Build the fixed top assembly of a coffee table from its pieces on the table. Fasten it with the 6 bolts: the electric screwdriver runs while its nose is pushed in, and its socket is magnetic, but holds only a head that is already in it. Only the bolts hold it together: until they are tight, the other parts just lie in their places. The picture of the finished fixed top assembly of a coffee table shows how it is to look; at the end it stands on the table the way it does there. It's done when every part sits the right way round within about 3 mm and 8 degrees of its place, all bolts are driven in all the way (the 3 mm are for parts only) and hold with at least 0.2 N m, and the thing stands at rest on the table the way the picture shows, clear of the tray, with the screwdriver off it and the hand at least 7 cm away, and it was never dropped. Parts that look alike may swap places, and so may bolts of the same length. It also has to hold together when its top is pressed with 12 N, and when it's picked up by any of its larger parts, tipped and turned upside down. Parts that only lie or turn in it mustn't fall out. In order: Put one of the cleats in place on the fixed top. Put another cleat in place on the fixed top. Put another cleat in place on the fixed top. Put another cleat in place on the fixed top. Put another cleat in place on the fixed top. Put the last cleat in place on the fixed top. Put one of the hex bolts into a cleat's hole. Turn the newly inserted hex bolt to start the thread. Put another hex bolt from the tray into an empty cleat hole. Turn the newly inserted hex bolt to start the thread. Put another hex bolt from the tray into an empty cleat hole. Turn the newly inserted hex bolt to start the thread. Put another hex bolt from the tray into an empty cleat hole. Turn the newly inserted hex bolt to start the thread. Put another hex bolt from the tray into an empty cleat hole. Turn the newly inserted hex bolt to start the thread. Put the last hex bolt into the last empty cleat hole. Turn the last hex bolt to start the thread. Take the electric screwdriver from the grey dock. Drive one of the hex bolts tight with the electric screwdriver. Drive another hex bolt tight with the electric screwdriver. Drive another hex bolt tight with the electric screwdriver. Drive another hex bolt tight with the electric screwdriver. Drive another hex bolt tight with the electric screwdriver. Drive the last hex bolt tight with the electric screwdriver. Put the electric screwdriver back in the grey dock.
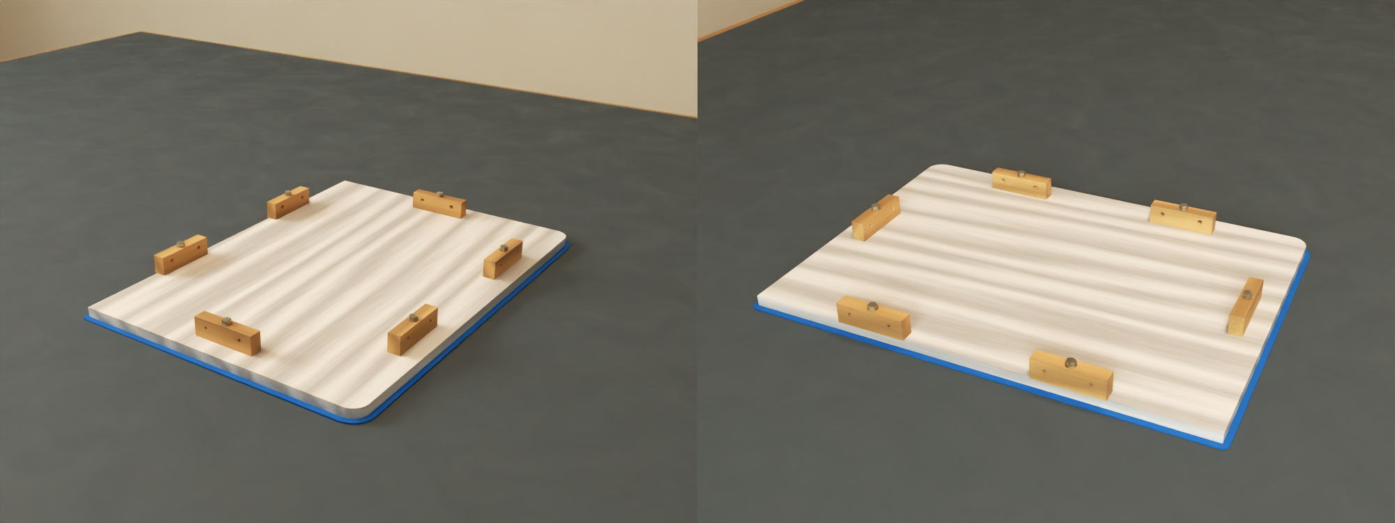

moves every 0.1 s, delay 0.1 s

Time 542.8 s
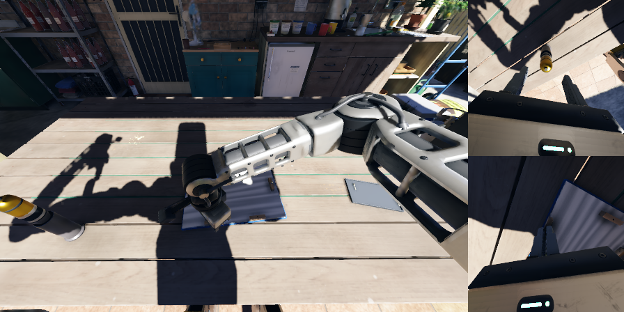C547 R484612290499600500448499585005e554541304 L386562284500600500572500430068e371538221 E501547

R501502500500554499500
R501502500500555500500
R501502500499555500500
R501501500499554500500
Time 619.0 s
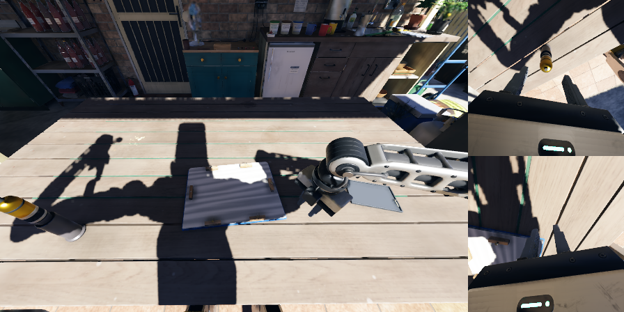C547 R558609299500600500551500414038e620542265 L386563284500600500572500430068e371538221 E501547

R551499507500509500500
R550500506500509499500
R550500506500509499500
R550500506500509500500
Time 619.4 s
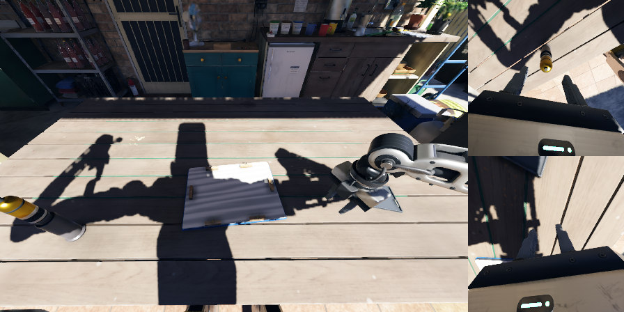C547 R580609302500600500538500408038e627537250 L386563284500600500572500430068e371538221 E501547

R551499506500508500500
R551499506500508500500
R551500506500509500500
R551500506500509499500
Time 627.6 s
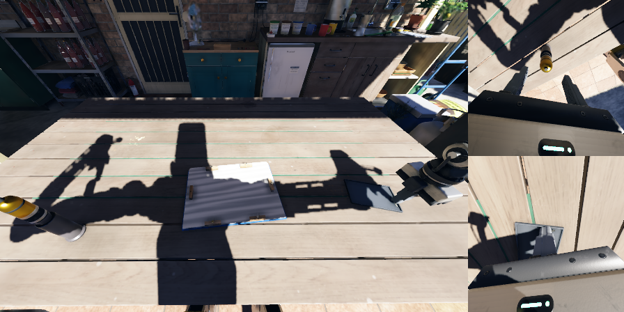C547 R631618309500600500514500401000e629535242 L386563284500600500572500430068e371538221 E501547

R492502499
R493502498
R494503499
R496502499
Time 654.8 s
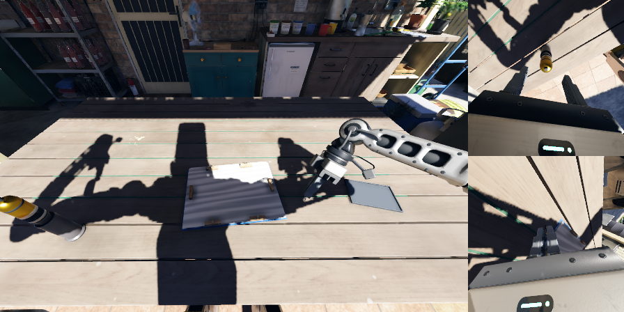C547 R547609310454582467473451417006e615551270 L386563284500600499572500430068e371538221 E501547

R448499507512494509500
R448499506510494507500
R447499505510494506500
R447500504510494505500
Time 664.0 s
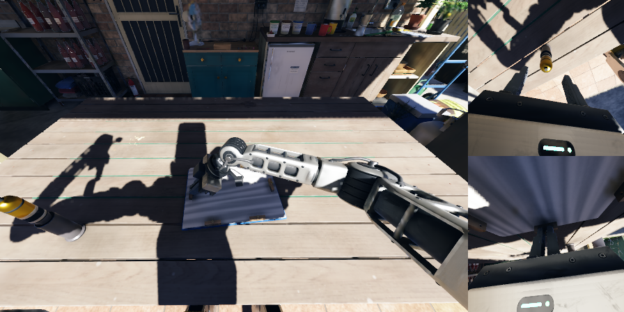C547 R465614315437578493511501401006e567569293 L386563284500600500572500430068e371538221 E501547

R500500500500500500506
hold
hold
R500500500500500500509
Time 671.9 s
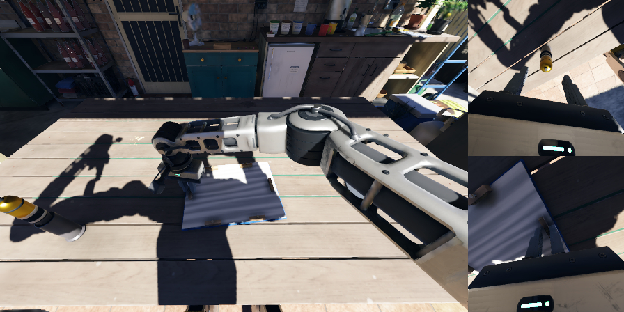C547 R464613315500600500401500516016e533542301 L386563284500600499572500430068e371538221 E501547

R500500500500500500484
hold
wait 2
R500500500500501500500
R500500500500517500500
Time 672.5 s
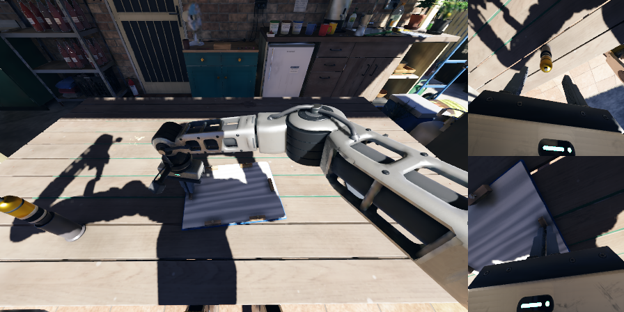C547 R464612315500600500401500516005e533542301 L386563284500600500572500430068e371538221 E501547

R500501500500538500500
R500501500500549500500
R500501500500551500500
R500501501500552500500
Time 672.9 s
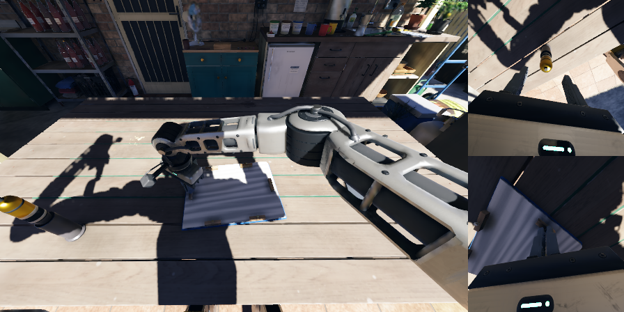C547 R464613315500600500425500566005e533543300 L386563284500600500572500430068e371538221 E501547

R500501501500552500500
R500501500500552500500
R500501500500551500500
R500501500500551500500
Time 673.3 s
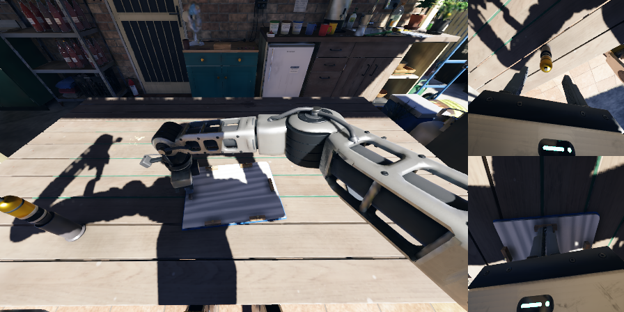C547 R464613315500600500494500600005e533544300 L386563284500600500572500430068e371538221 E501547

R500501500500552500500
R500501500500552500500
R500501500500551500500e500507498
R500501501500551500500
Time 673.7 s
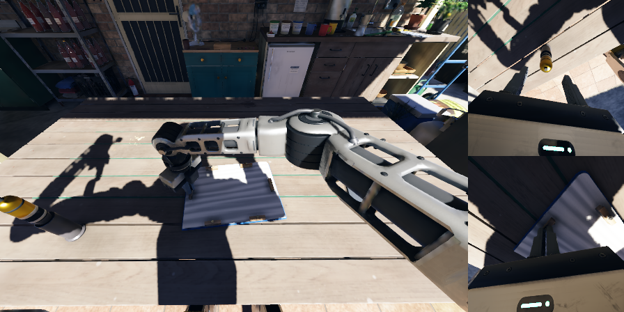C547 R464613315500600500573500569005e533546300 L386563284500600500572500430068e371538221 E501547

R500501501500552500500
R500501501500552500500
R500501501500551500500
R500502501500537500500
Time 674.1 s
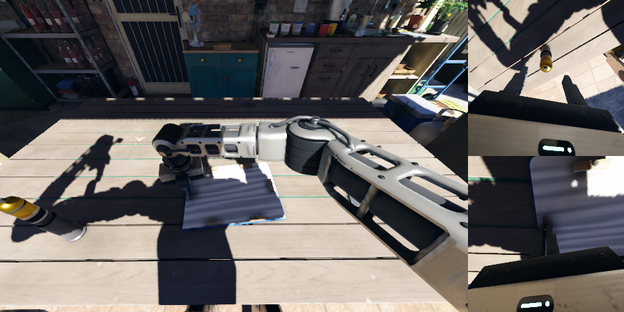C547 R463613315499600500600501498005e533548300 L386564284500600499572500430068e371538221 E501547

R500502500500518499514
R500501500499506500504
R500500500499502500500
hold
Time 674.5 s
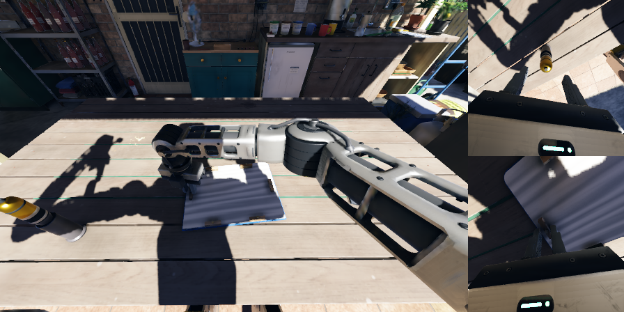C547 R464614316500600500598500481008e533548299 L386564284500600499572500430068e371538221 E501547

hold
hold
R500500500500498500506
R500500499500482500500
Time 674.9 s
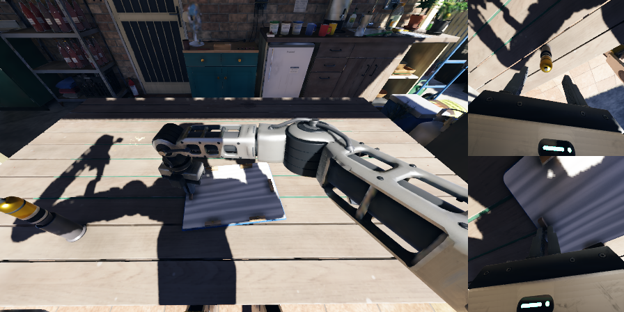C547 R464614316500600500598500481008e533548299 L386564284500600500572500430068e371538221 E501547

R500500499500461500500
R500499500500449500500
R500499500500447500500
R500500500500447501500
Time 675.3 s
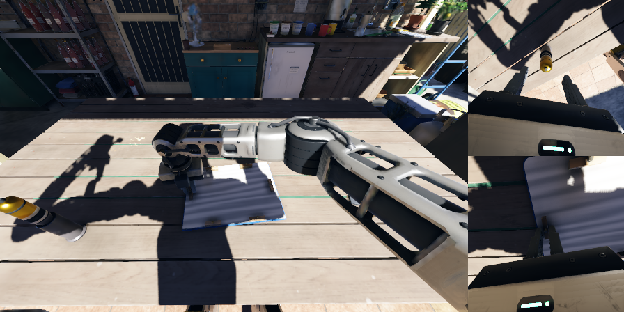C547 R464613315500600500588500548014e533547300 L386564284500600500572500430068e371538221 E501547

R500500500500447501500
R500500501500447500500
R500500500500447500500
R500500500500447500500
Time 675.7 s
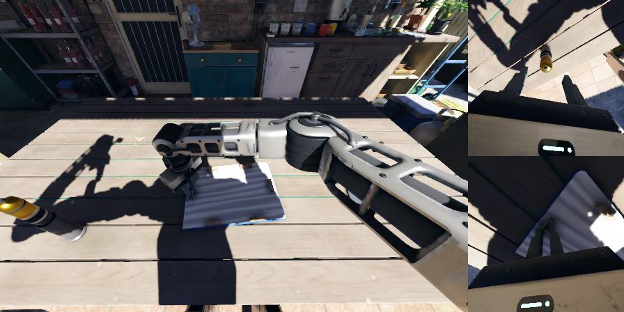C547 R464613315500600500536500593014e533545300 L386564284500600500572500430068e371538221 E501547

R500500500500447500500
R500500500500447500500
R500500500500448500500
R500500500500448500500
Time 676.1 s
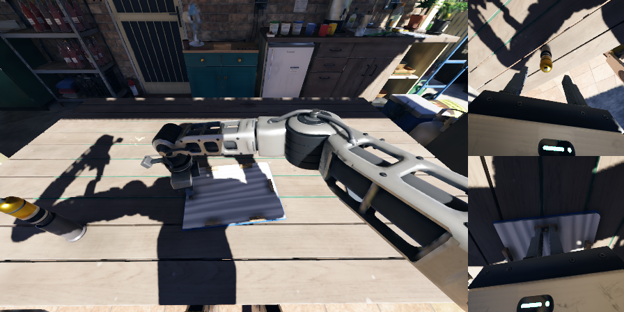C547 R464613315500600500450500586014e533544300 L386564284500600499572500430068e371538221 E501547

R500500500500447500500
R500500501500447500500
R500500500500447500500
R500500500500447500500
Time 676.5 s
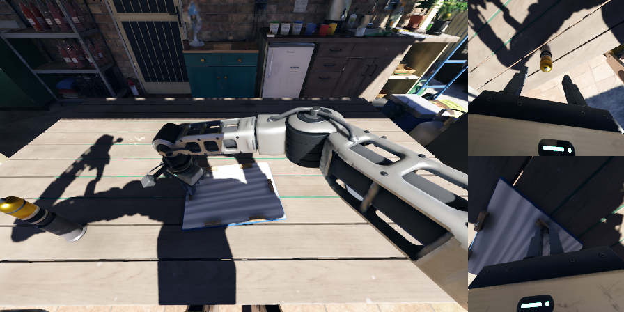C547 R464613316500600500406500534014e533543300 L386564284500600499572500430068e371538221 E501547

R500500500500447500500
R500500500500447500500
R500500500500447500500
R500500500500447500500
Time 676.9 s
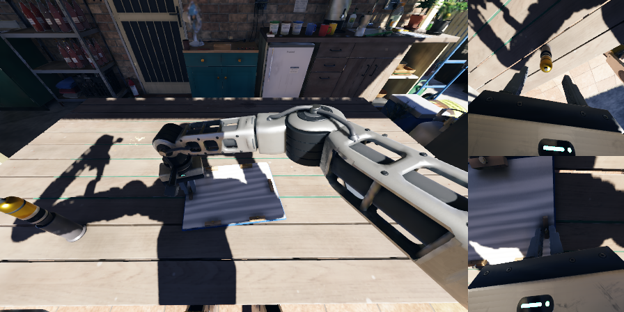C547 R464613315499600500410500455014e532542300 L386564284500600499572500430068e371538221 E501547

R500500500500448500500
R500500500500463500500
R500500500500481500500
hold
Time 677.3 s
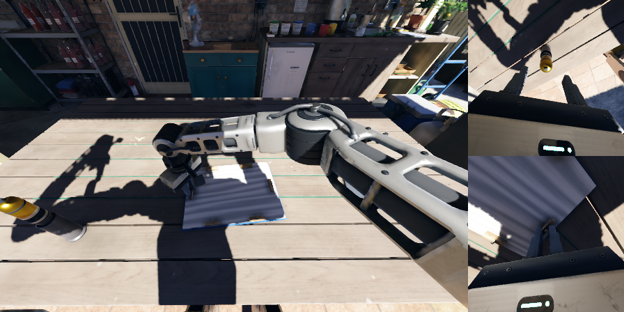C547 R464613315499600500456500410014e532541301 L386564284500600499572500430068e371538221 E501547

hold
R500500500500500500486
hold
hold
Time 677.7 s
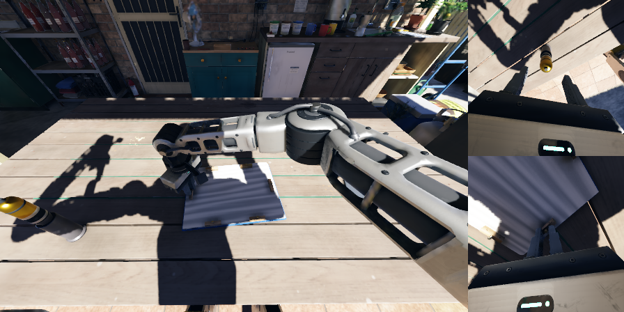C547 R464613315499600500457500410005e532541301 L386564284500600500572500430068e371538221 E501547

hold
R500500500500502500500
R500501500500518500500
R500501501500540500500
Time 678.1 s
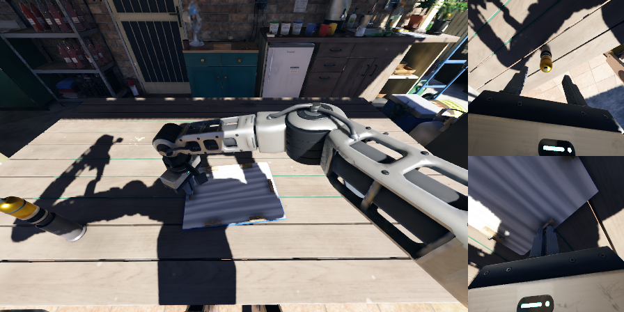C547 R464613315499600500447500415005e532542301 L386564284500600500572500430068e371538221 E501547

R500502501500552500500
R500502500500554500500
R500502500500554500500
R500502501500555500500
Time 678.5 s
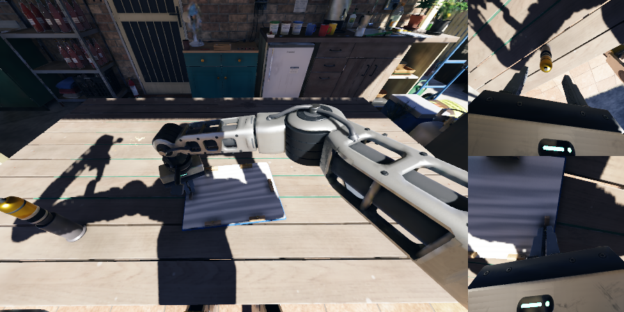C547 R464613315500600500402500478005e532542300 L386564284500600500572500430068e371538221 E501547

R500501501500555500500e501506500
R500501501500555500500
R500501501501555500500
R500501501501554500500
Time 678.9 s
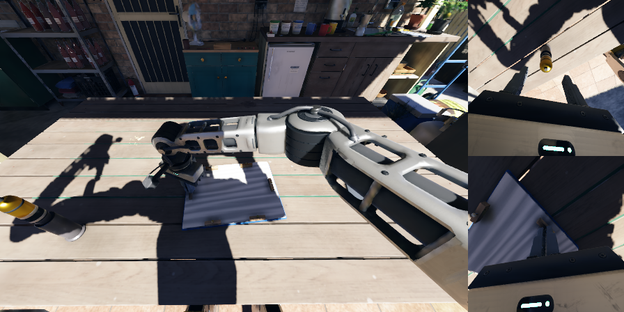C547 R464613315500600500418500557005e533543300 L386563284500600500572500430068e371538221 E501547

R500501501501554500500
R500501501500555500500
R500501501500555500500
R500501501501554500500
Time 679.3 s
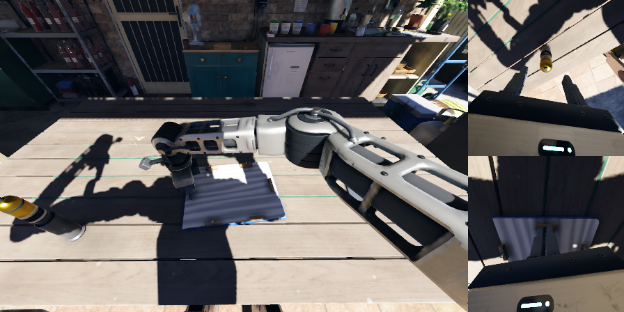C547 R464613315500600499486501599005e533544300 L386563284500600500572500430068e371538221 E501547

R500501501501554500500
R500501501501555500500
R501501501500555500500
R501501501500554500500
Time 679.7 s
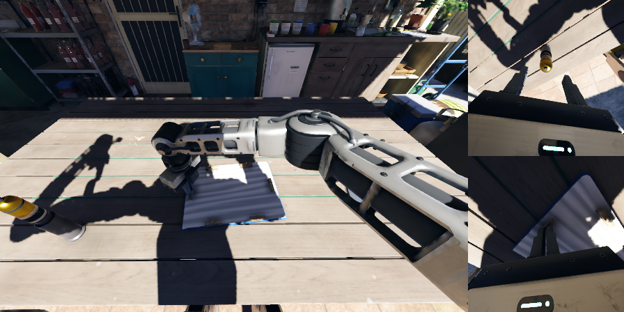C547 R464613315500600500564501577005e533545300 L386563284500600500572500430068e371538221 E501547

R501501501500554500500
R500501501501554499500
R500502501500555499500
R501502501500555499500
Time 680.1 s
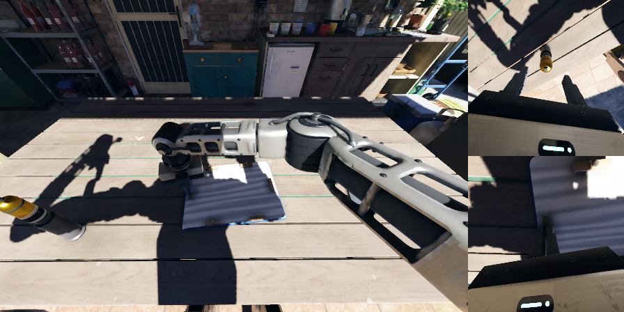C547 R463613315500600500600500496005e533546300 L386563284500600500572500430068e371538221 E501547

R501502501500554500500e501508498
R501502500501554500500
R501502500501555499500
R500502500500553499500
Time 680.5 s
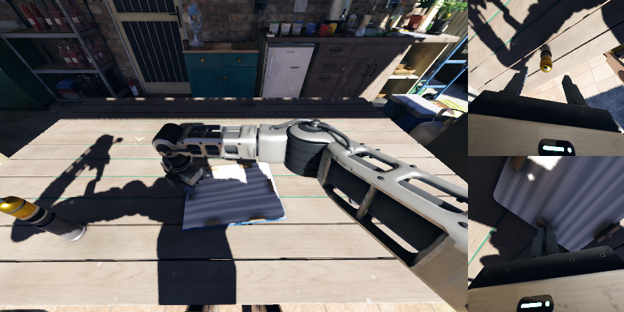C547 R463613315500600500565500424005e533549299 L386563284500600500572500430068e371538221 E501547

R500502500499536500500
R500502500500514500500
R500501500500503500500
hold
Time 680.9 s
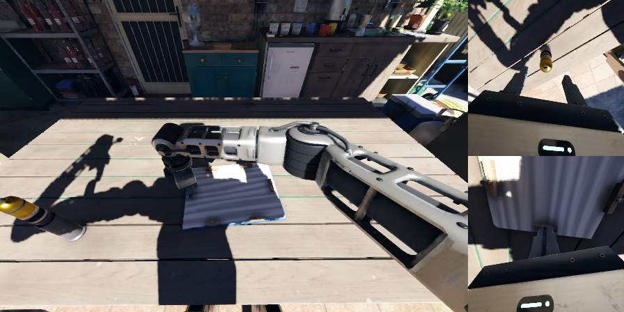C547 R464613315500600500546500411005e533550299 L386563284500600500572500430068e371538221 E501547

hold
hold
hold
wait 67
R500501500500499500514 L500501500
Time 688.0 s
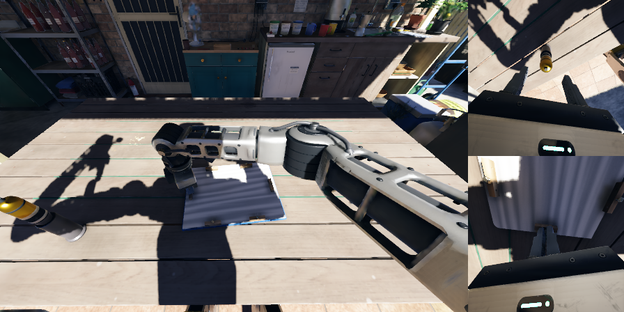C547 R463613315500600500546500411005e533550299 L386563284500600500572500430068e371538221 E501547

R500501500500499500504 L500503500
L500509500
R500500500 L499518501e501498492
R500500500500500500506 L499525501
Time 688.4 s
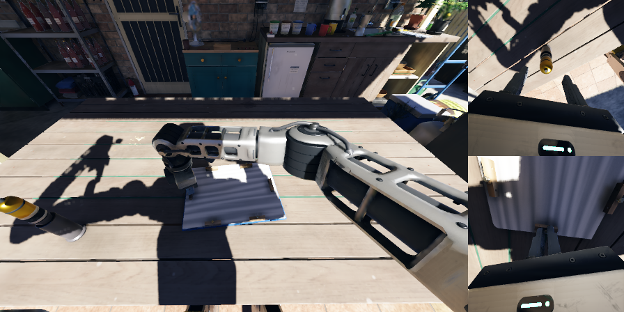C547 R464613315500600500546500411008e533550299 L385569285500600499572499430068e372538219 E501547

L500529500
R500498500 L501532500
R500494499500499500500 L500534500
R504491499500498500500 L499532500
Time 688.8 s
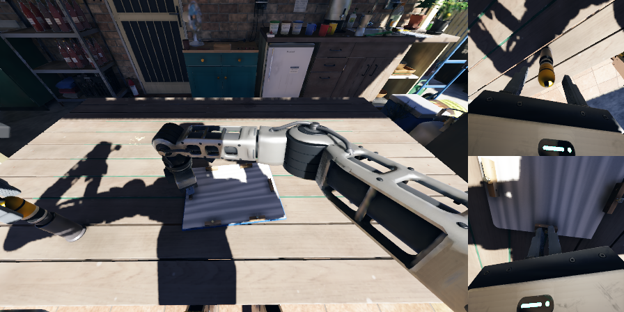C547 R464612315500600500547500412014e534549299 L385583285500600499572499430068e372538215 E501547

R513489497500496500500 L499526499
R525489495500492500500 L500518499
R538492492500487500500 L501509500
R546495490500484500500 L501504500
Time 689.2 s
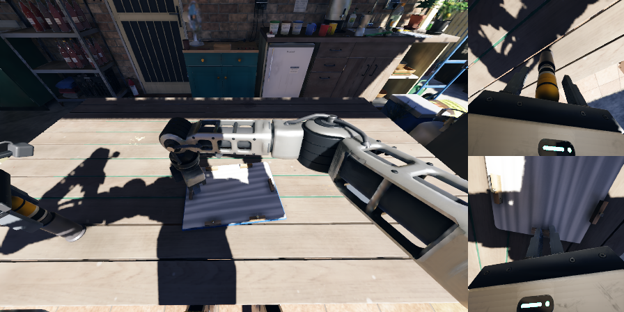C547 R474608313500600501557501418014e546548302 L385590284500600499572500430068e373538214 E501547

R549496489499484500500 L501503500
R549496488499483499500 L501503500
R550497487500483499500 L500503500
R550498488500483500500 L500504499500500500469
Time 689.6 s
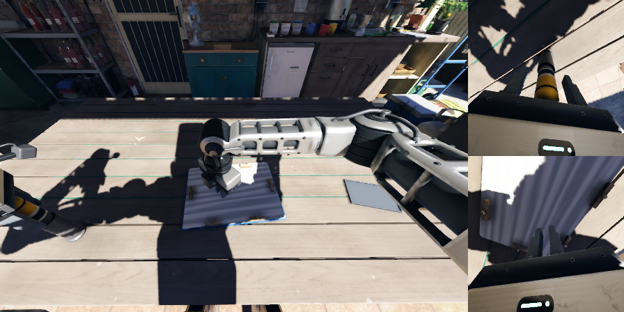C547 R498606307499600501578501437014e567546303 L385590285500600500572500430068e372538214 E501547

R550499489499483500500
R550500489499483499500 L500504499499500500460
R550500488500483499500 L500504499499500500483
R550499488500483499500
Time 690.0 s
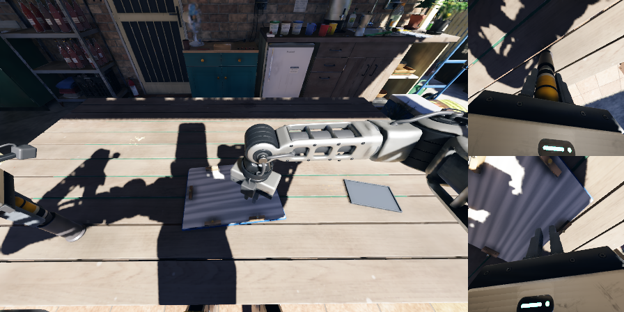C547 R518606303499600501590501456014e589544296 L386590284500600500572500430032e372538214 E501547

R549498489499483499500
R549498489499483499500
R550498490500483500500
R551497490500483500500
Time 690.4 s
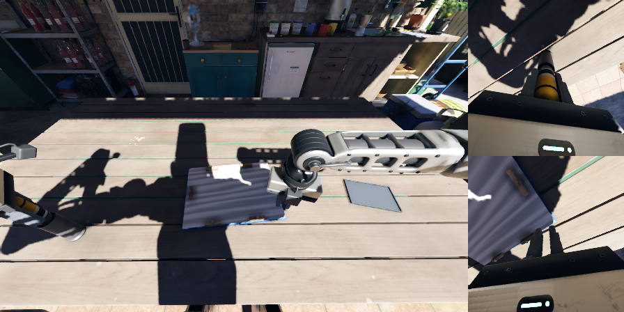C547 R540605298499600501598501481014e609540281 L385590285500600500572500430032e372538214 E501547

R551497489500483499500e537486454
R550496488499483499500
R550495489499483499500
R549496489500483500500
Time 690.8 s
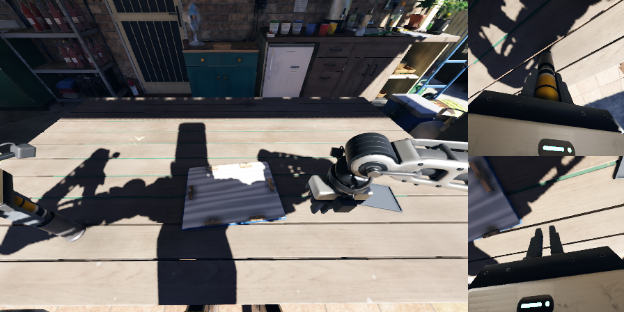C547 R562603293500600500600500506014e624534259 L385590285500600500572500430032e372538214 E501547

R549497489500483500500
R549498489500483499500
R550497489500483499500
R548496490500484499500
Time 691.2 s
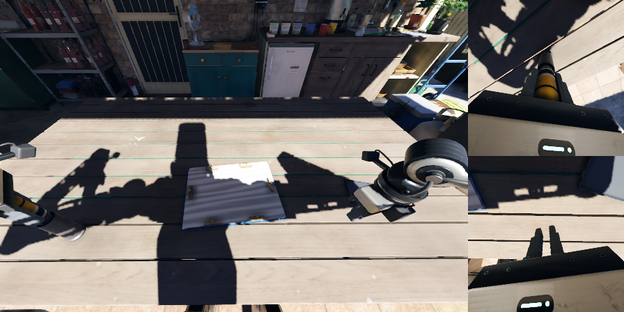C547 R587601288500600501594500534014e630531235 L385590285500600500572500430032e372538214 E501547

R544497491500485499500
R535498492499487500500
R522498495499492500500
R511498498500496499500
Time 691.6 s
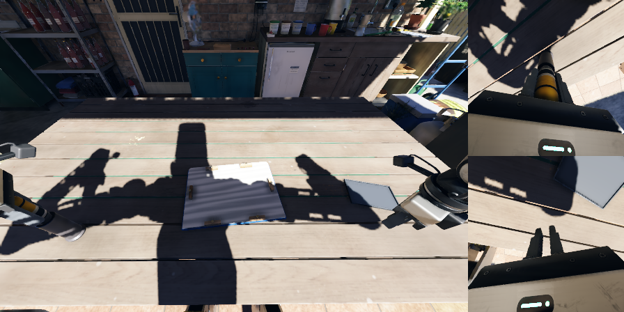C547 R599600285499600500588501548014e629529222 L385590285500600500572500430032e372538214 E501547

hold
hold
hold
hold
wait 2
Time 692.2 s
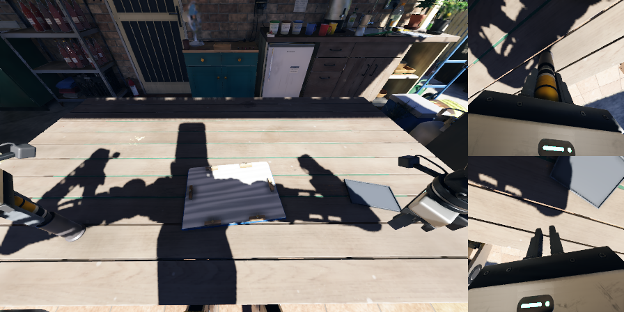C547 R600600285500600500587500549014e629529221 L386590284500600500572500430032e372538214 E501547

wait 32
L500501499
L499498499
R500500500 L500487500
L500473500
L501465501
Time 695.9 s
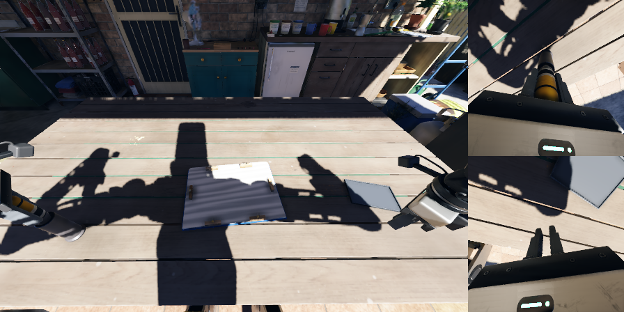C547 R600600285500600500587499549014e630529221 L386584284500600499572500430032e373537214 E501547

L500463501
L500463500
L500464500
L500472500
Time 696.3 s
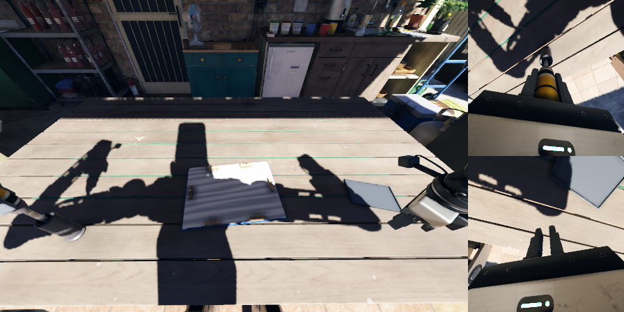C547 R600600285500600500587499549014e630529221 L386570284500600500572500430032e372536218 E501547

L500482500
L503492501501500499500e500495501
Re500503499 L507497502502501497500
L518499504507503493500e501500492
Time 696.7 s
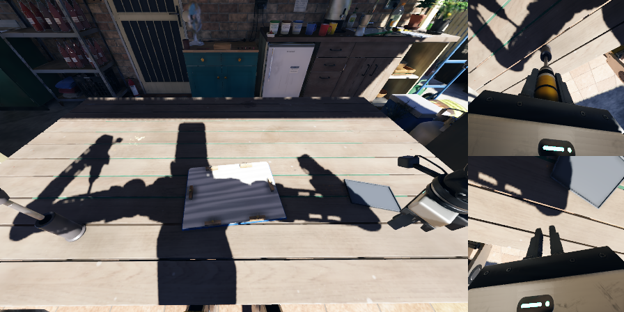C547 R600601285500600500587499549014e630530221 L387565285501600500571499430032e371536219 E501547

L532499508512505487500
L542501511515504484500
L545505514516502483500
L541513517513496483500e505510487
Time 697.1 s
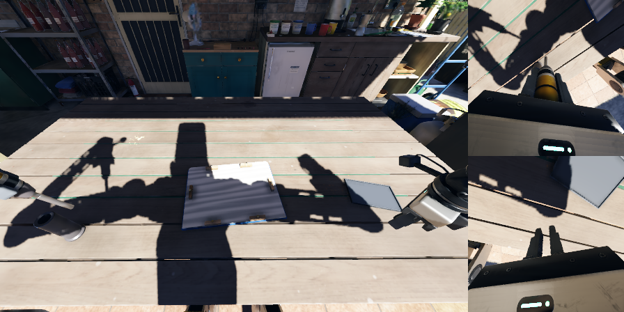C547 R600599285500600500587500549014e630529221 L401564289520596518568500426032e373536213 E501547

Re500500500 L535522519508489484500
L533526520504486487500e499500501
L535527519500487490500
L540519519497492498500
